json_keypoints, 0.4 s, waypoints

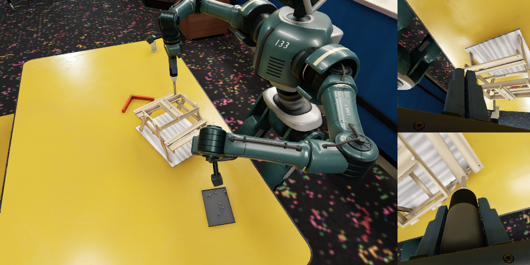R 396 -277 272, 0 0 -100, -9 -100 0, 36. L 431 241 286, -29 -51 -81, 87 -50 0, 2. Base. Camera 667 712 885, -26 -66 -70, -93 37 0
{"right": {"points": [396.0, -276.2, 392.2, 398.4, -248.8, 272.1, 393.4, -304.2, 272.3]}, "left": {"points": [465.8, 302.0, 383.7, 440.4, 235.9, 286.2, 421.6, 246.7, 286.2]}, "base": [0.0, 0.0, 0.000]}

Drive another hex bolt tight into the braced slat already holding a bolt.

{"right": {"points": [394.5, -277.3, 391.4, 395.4, -267.7, 271.3, 393.6, -287.6, 271.4]}, "left": {"points": [465.5, 302.2, 384.0, 439.6, 236.4, 286.6, 422.0, 246.6, 286.5]}, "base": [0.0, -0.1, 0.000]}
